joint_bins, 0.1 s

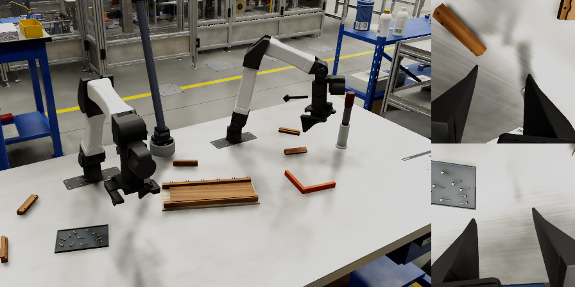R joints 2 24 76 80 92 1, 396 -297 118, 0 -4 -100, -1 100 -4, 75. L joints -48 9 101 65 88 -24, 250 527 93, 9 6 -99, -40 92 1, 65. Camera 1417 -640 873, -75 47 -48, 52 85 2

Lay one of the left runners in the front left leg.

128 128 128 128 128 128 255 113 125 134 125 128 121 211
